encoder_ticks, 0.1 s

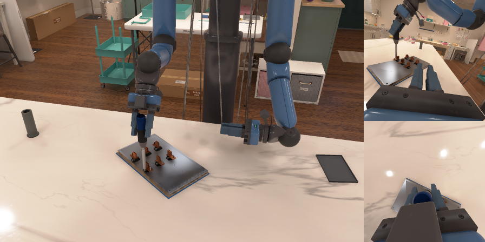R joints -8 3 102 -4 -73 8, 563 -164 182, 52 1 -85, 0 -100 -2, 35. L joints 16 5 51 81 -103 55, 382 81 122, 1 -100 0, -100 -1 0, 14. Torso joints 785. Camera 1369 166 747, -83 -20 -52, -24 97 0
1960,2078,3208,2007,1213,2142,35,2233,2109,2624,2967,873,2675,14,785

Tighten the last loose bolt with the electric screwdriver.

1958,2081,3244,2007,1174,2142,0,2234,2108,2625,2966,872,2675,14,785
